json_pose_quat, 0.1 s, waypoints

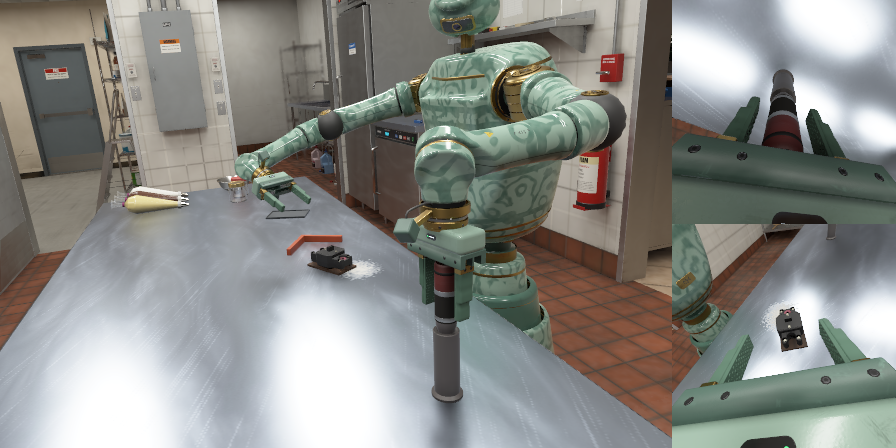R 543 -135 159, -42 81 -42, 89 47 0, 84. L 480 577 153, 2 0 -100, 22 -98 0, 60. Base. Camera 804 1164 480, -27 -92 -28, -95 30 -8
{"right": {"position": [0.543, -0.135, 0.159], "rotation": [0.462, -0.434, -0.721, -0.280], "gripper": 0.084}, "left": {"position": [0.480, 0.577, 0.153], "rotation": [0.000, 0.994, 0.111, 0.008], "gripper": 0.060}, "base": [0.000, 0.000, 0.000]}

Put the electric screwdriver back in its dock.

{"right": {"rotation": [0.463, -0.437, -0.720, -0.278]}, "left": {"position": [0.480, 0.577, 0.168], "rotation": [0.003, 0.994, 0.108, 0.005], "gripper": 0.064}, "base": [0.000, -0.001, 0.000]}
